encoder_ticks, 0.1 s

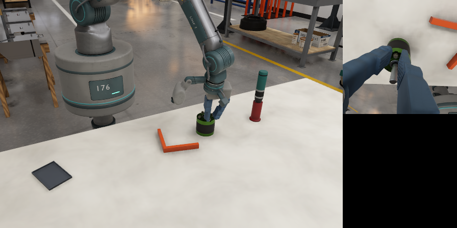R joints -25 55 90 14 45 -145, 524 281 93, -22 9 -97, -35 -94 0, 16. Torso joints 255. Base. Camera 1274 -270 635, -77 40 -50, 46 89 1
1760,2675,3069,2206,2565,399,16,255,0,0,2048

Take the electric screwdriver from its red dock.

1760,2668,3069,2204,2571,401,16,255,0,0,2048
